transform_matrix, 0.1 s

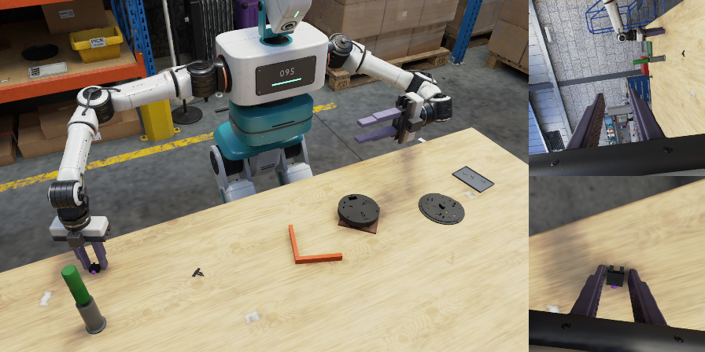R 341 -669 17, 0 0 -100, 43 90 0, 36. L 471 52 331, 0 -100 -1, 0 1 -100, 39. Base. Camera 1163 -539 927, -69 32 -65, 42 91 0
right matrix: -0.903 0.429 0.001 0.341 0.429 0.903 -0.004 -0.669 -0.003 -0.003 -1.000 0.017; gripper: 0.036
left matrix: -1.000 0.004 0.002 0.471 -0.002 0.007 -1.000 0.052 -0.004 -1.000 -0.007 0.331; gripper: 0.039
base: 0.000 0.000 0.000

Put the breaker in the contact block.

right matrix: -0.904 0.428 0.003 0.341 0.428 0.904 -0.006 -0.669 -0.005 -0.004 -1.000 0.012
left matrix: -1.000 0.004 0.002 0.471 -0.002 0.007 -1.000 0.053 -0.004 -1.000 -0.007 0.331
